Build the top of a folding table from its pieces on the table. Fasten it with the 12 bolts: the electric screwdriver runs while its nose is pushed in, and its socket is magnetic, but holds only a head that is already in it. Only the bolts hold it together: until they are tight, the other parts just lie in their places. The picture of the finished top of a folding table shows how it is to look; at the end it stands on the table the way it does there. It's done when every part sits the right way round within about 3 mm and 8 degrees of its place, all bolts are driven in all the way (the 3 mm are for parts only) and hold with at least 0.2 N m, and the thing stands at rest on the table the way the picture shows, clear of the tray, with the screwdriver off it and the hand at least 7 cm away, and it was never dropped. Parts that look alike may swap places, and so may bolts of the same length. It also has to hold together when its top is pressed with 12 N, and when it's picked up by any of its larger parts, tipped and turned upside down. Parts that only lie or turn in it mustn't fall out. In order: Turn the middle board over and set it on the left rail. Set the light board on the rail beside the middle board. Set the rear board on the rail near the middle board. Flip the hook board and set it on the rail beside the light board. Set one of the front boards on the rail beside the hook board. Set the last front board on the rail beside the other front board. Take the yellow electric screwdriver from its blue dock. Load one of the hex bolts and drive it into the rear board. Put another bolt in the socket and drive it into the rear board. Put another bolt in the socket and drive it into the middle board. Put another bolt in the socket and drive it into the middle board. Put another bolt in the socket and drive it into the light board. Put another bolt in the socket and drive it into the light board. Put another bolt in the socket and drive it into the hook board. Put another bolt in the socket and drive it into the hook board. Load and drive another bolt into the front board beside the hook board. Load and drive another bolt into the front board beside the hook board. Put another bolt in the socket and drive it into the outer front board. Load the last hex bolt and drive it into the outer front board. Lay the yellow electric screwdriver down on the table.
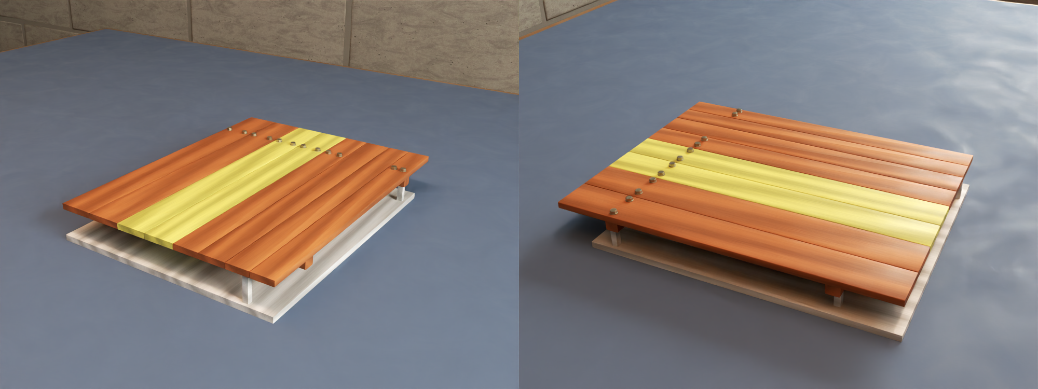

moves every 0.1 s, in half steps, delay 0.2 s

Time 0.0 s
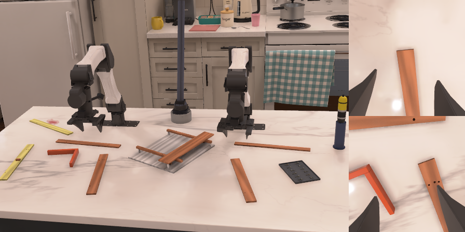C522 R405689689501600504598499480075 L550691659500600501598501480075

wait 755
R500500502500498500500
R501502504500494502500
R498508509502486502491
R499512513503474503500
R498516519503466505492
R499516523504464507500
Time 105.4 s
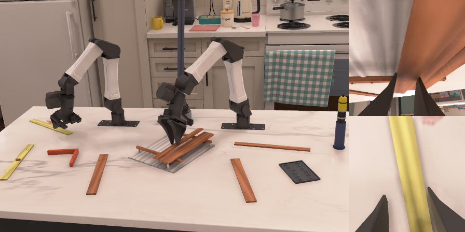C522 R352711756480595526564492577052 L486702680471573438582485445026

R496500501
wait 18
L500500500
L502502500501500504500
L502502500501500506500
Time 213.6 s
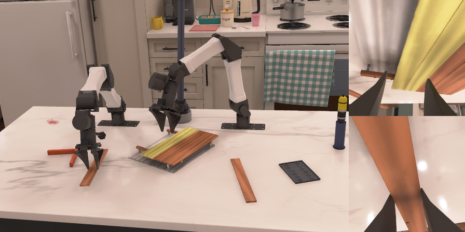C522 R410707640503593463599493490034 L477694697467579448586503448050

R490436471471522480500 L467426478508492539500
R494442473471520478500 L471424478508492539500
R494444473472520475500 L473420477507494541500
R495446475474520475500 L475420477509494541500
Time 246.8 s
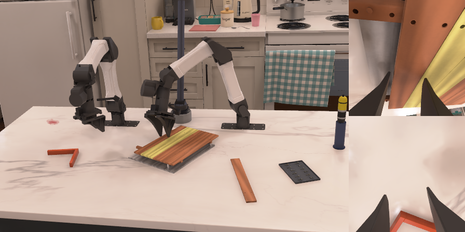C522 R410695705504600504562501421050 L475703705478582448582487444042

L539462424501486506506
L551476412503482503500
L557490410503480503504
L564496415503480503500
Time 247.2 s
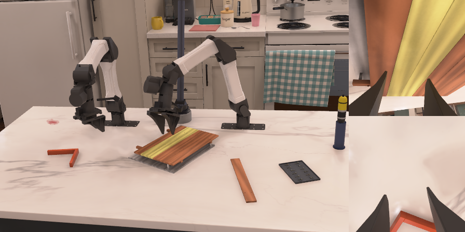C522 R410695705504600504562501421050 L480697694480582447586489451050

L571498421505478503500
L578498424505476505500
L578502426505476505500
L583508427505476505500
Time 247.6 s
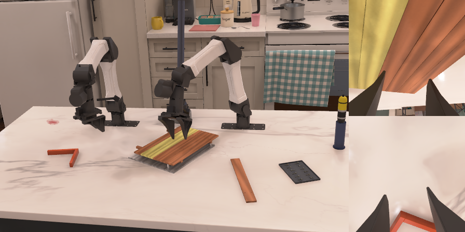C522 R410695705504600504562501421050 L493696678487583446593492464054

L585512429503474505505
L587516437503474505500
L587518439501474506500
L587520439502476508497
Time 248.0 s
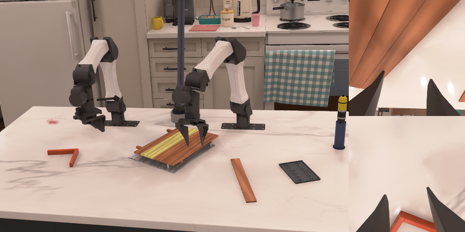C522 R410695705504600504562501421050 L510699663493585447598495480059

L589522438499478506500
L588526440499478504500
L588532442499478504500
L587532449501480504500
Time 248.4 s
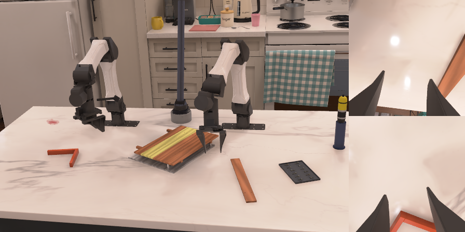C522 R410695705504600504562501421050 L527702651499584446600500497056

L589530457500482502500
L573526470500486502500
L551522481498492502500
L529516490500496500500
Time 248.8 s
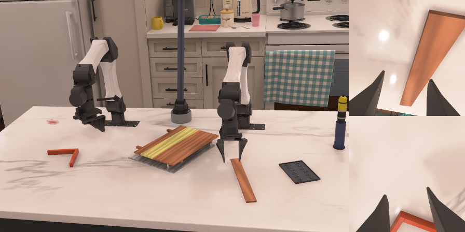C522 R410695705504600504562501421050 L545707641504584446599502510056

hold
hold
hold
hold
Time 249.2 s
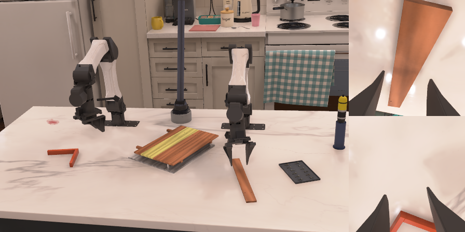C522 R411695705504600504562501421050 L550709639506584445599502513056

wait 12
L502502500500500500503
L500506500
L498510498500500502490
L500518500
L497528503
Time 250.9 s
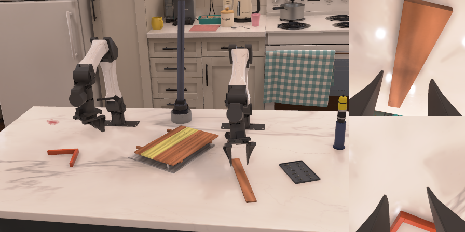C522 R410695705504600504562501421050 L549709639506584445599502513059

L498530502
L498522500
L498512498500502500500
L498510500500502500503
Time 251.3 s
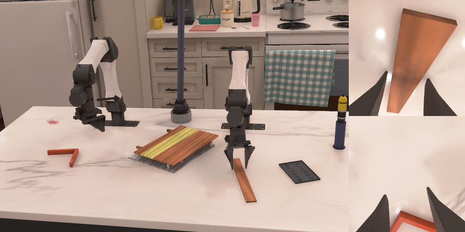C522 R411695705504600504562501421050 L549714639505584445599502513049

hold
L498512500500500500496
hold
L500510500502500500500
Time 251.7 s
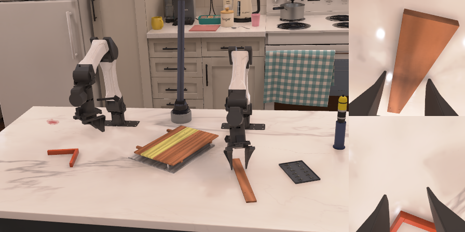C522 R410695705504600504562501421050 L549714639505583445599503513052

hold
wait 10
L498510500502500500460
L498510500502500500460
L498510502502500500465
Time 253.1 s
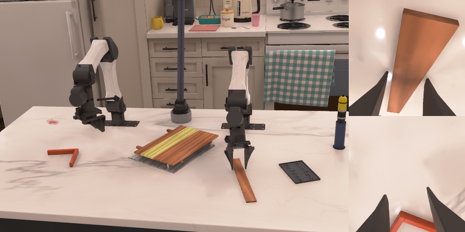C522 R410695705504600504562501421050 L549714639505583445599502513045

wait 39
R504496499500496500500 L498506502
R512494491500494498500 L500498500500500500500
R526490478499490494504 L498482500
R545488462498486488500 L492458502497502497500
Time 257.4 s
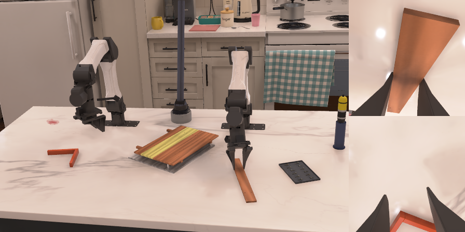C522 R411695705504600504562501422050 L549714639505583445599502513034

R563486448497482484500 L480436504494504491500
R573484438494480481500 L455424508488510484500
R576482433492482479500 L432424517483516479500
R573478431492486479500 L423428531482518473500
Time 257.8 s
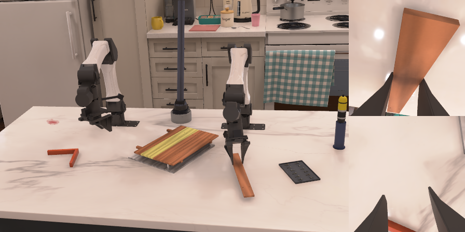C522 R419692699510599503569495428054 L548708640507583445599499512034

R571474432490488480504 L426436544484516471500
R573474431487490478500 L429448552484516471500
R578474434487492478500 L427456561484518473500
R579476438487492478497 L422464566484520475500
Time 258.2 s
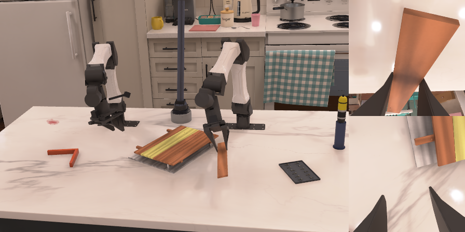C522 R434687684525597497575478437058 L531695648515575436598480500034

R580476444486490481500 L421470572485522477500
R581478448484490481500 L422474578483522477500
R586476451484490481500 L423476582481524479500
R589476457486488481500 L430476582482526481500
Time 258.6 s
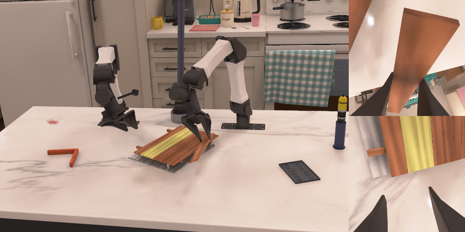C522 R450682672539592490574462445055 L516690662518566427592462488034

R588476463486486481500 L439480578480526482500
R587478469486486481500 L443480578478526484500
R577482477488488484500 L451484570481522486500
R559488488491492488500 L468488550486516491500
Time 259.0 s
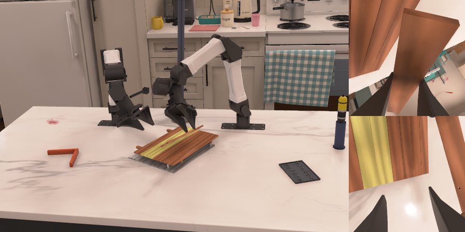C522 R465678665550585485573449454055 L504687676513557419585451479034

R537492492 L480492529491510494500
R520498496499498496500
L497496503
hold
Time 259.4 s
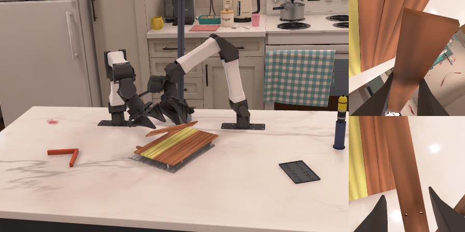C522 R476675662558580483571441462055 L496685688506548413578443474034

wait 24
R504504499500500498503
R505508497
R509514496500498500494
R508518490
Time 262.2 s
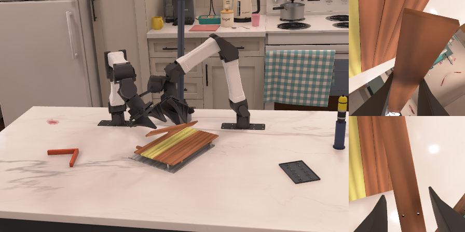C522 R477675662559579483570440462055 L496685688506548413578443474034

R510522488500500500494
R508520490
R505516495
hold
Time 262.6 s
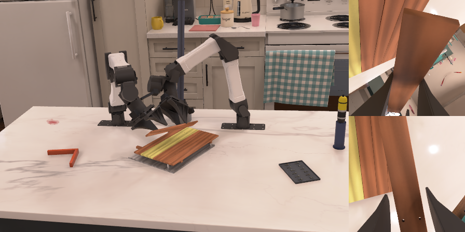C522 R478678660559579483571440462048 L496685688506548413578443474034

R502510498502500502500
hold
hold
hold
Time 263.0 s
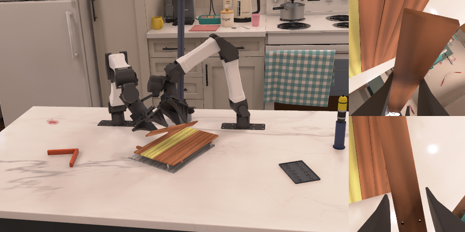C522 R479679660559579483570440463048 L496685688506548413578443474034

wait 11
R500506500500500502460
R500506500500500502460
R502506502502500500461
hold
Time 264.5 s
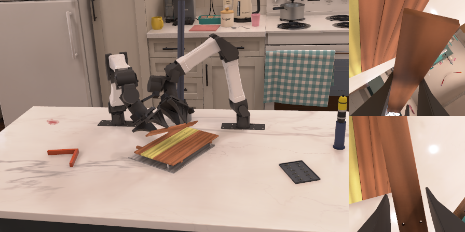C522 R478679660559579483571440462038 L496685688506548413578443474034

hold
L498496498496500501500
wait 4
L497496497496500501516
hold
hold
hold
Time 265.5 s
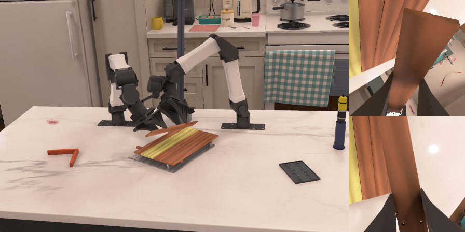C522 R478679660559579483570440462034 L496685688506548413578443474036

L500496498
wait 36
R500504500500500502500
R494498501498500502500 L498494500
R482490502495500505500 L497492503498500500500
R464474504486498513500 L493488508500500500500
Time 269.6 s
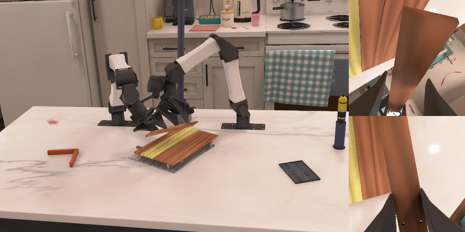C522 R478680659558580483571441462034 L496685688506548412578443474050

R439456501477498519500 L488482511
R415450502471498529500 L492478512
R398456503469500535500 L504476511500500492500
R388466510472498543500 L521470504502498489500
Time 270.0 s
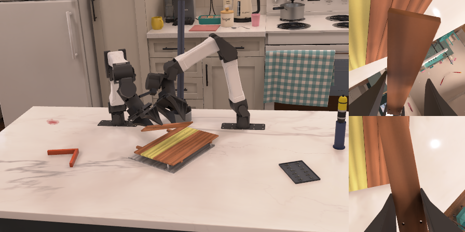C522 R472675660553582477575442468034 L492682690503548412580446473050

R379478516476496550500 L540460494501498487500
R365486520478494558500 L561454489500498482500
R353494531482492567500 L579446479497496478500
R347502541488492570500 L590438473497494476500
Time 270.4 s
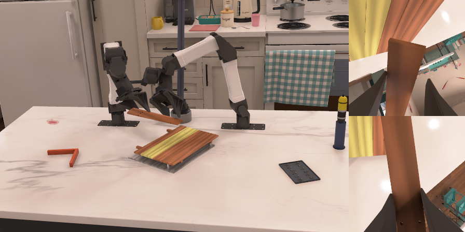C522 R461662662544581462580446476034 L488679692498553415584455470051

R383490545492492557500 L570442481498496488500
R413480551492488547500 L551450491501500496500
R426474555493488542500 L541456493504502499500
R430476558496486540500 L542460495506502501500
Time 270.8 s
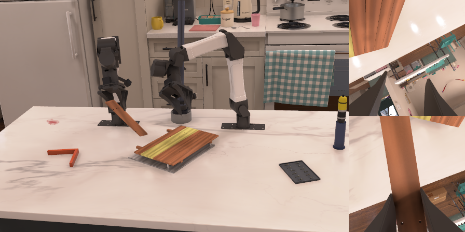C522 R438662667514588455596476483034 L499670689503554416581449471050

R436480553500486539500 L542460497509504502500
R443490549504484538500 L543462501509506502500
R453496547507482535500 L544462503509506502500
R461500545509480533500 L544468505509506502500
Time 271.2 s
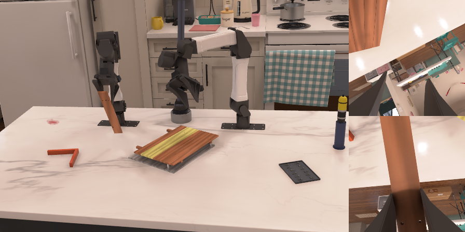C522 R425658676495587452600502493034 L507663688502557418580450467050

R469502539509478533500 L544472505511506502500
R478504533511474530500 L547478508512508499500
R487508525512474528500 L550484512514510497500
R494512522514472526500 L550490514514510497500
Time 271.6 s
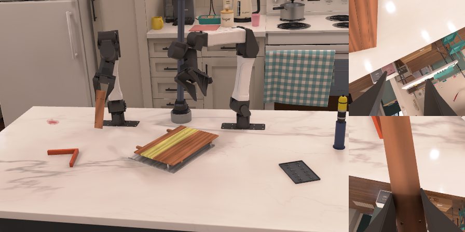C522 R417658684481587455596525507034 L515657689498562421580454461050

R502516520513470524500 L548498512516508497500
R508516517513468522500 L541510510517508494500
R513516514512468520500 L535518509517508492500
R519516510512468520500 L530524506517508492500
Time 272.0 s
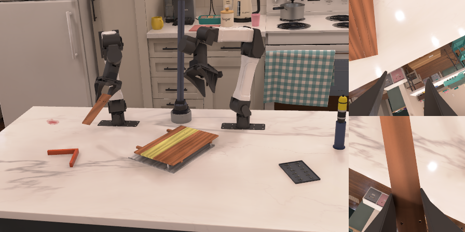C522 R416662689474587459586541531034 L525654691494570429576457451050

R524518507512466518500 L528526504517506494500
R526522507512466518500 L525530503519504494500
R528522506512466516500 L521534504519504494500
R530522506512466516500 L517536503519502494500
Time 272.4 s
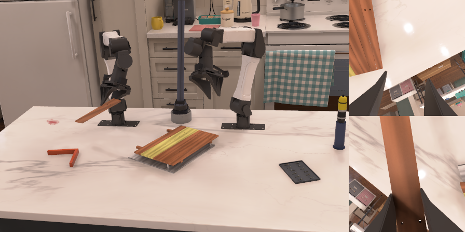C522 R419665691472588461573546551034 L530658691493576436572459444050

R533522503511464514500 L513540501520502496500
R536524505511464514500 L510544498520500498500
R538524504511464514500 L509548496518498498500
R540526506511462514500 L506550491516496501500
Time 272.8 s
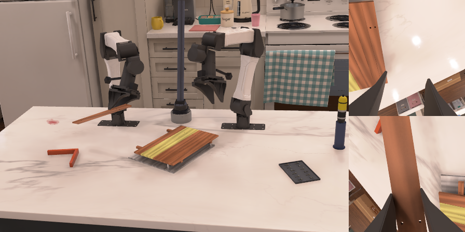C522 R427671692473589462551546572034 L533666691494585447570466437050

R544526505511462514500 L506550489517494504500
R546528506511462514500 L504546483516492507500
R549528508509462512500 L502542481512492510500
R550528512509462512500 L501540475509490512500
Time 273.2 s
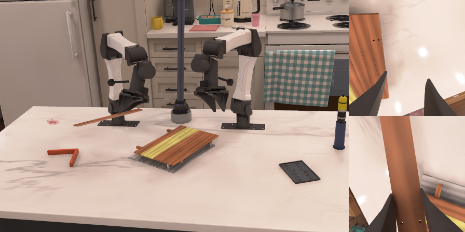C522 R434675694476589462530544585034 L535674690495590456572473436050

R550530512509464512500 L500534471507490513500
R546530515509464512500 L499528467503490514500
R543530519509462512500 L495522466499490515500
R545528521508462510500 L495514468497488513500
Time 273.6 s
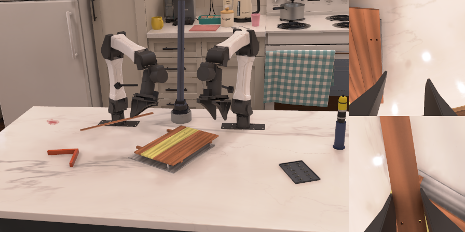C522 R445682696479590463501538592034 L535682685490592462578484440050

R547528521508462510500 L495508468497490513500
R550530522508462510500 L497506468495490513500
R549532526508460510500 L499504465493490514500
R549532530508460510500 L499500465493490514500
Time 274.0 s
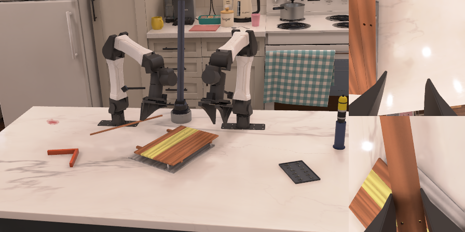C522 R454687700483591463475532591034 L534684678484589458584490446050

R548532533508462510500 L498498464493492514500
R544532536508462510500 L496496464491492514500
R539532541506462511500 L494492464491494514500
R538532545506460511500 L493486465489496515500
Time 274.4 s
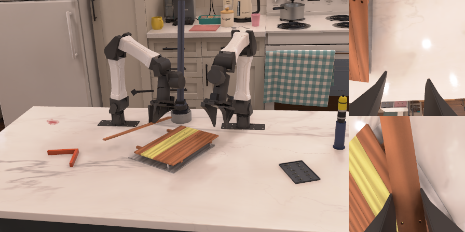C522 R464693707486592464450525583034 L534683671479585452587495452050

R537536547508462510500 L491482467489496515500
R533540538508468509500 L489478468487498515500
R526542527506476507500 L489474468486498513500
R517536515503486505500 L490476471488500511500
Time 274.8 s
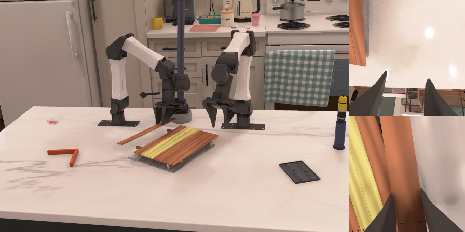C522 R471699716490593466429517568034 L533681665473579445589499454050

R509526506 L494480481491500508500
R504516501 L498486488
R502508500500498500500
hold
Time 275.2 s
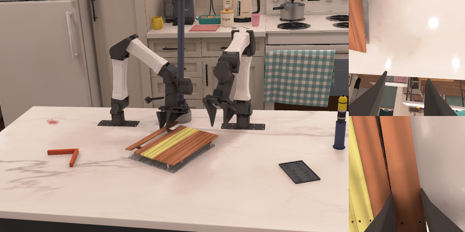C522 R474705718490594467423514563034 L532678661468574441589502454050

hold
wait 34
R502504498499498504500
R505504497497496507500
R507504494498496509500
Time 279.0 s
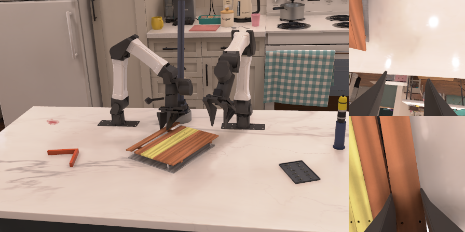C522 R474706718490594467423514562034 L532677660468574440589502455050

R507502492497496507500
R505502493497496505500
hold
hold
